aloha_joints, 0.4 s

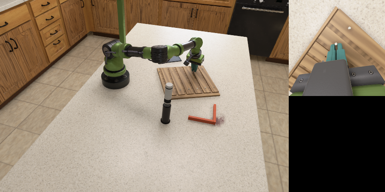R joints 25 75 80 95 -94 72 -27, 446 232 32, 9 29 -95, 96 -28 1, 6. Camera 465 -931 772, -22 72 -66, 95 30 1
[0.438, 1.308, 1.397, 1.660, -1.637, 1.265, -0.476, 0.06]

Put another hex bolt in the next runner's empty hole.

[0.438, 1.309, 1.398, 1.660, -1.636, 1.265, -0.477, 0.22]
